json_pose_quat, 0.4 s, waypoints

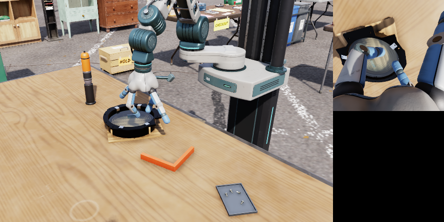R 541 7 859, 0 -5 -100, 100 8 0, 30, tips 0 -24 157, 124 0 138, 0 25 158, -124 0 138. Base. Camera 1106 818 1354, -57 -69 -45, -77 64 0
{"arm": {"position": [0.541, 0.007, 0.859], "rotation": [0.019, 0.678, 0.734, -0.019], "gripper": 0.030, "thumb": [0.000, -0.024, 0.157], "index": [0.124, 0.000, 0.138], "middle": [0.000, 0.025, 0.158], "ring": [-0.124, 0.000, 0.138]}, "base": [0.000, 0.000, 0.000]}

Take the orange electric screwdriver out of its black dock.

{"arm": {"position": [0.541, 0.006, 0.861], "rotation": [0.019, 0.679, 0.734, -0.020], "gripper": 0.031, "thumb": [0.000, -0.025, 0.158], "middle": [0.000, 0.025, 0.157]}}
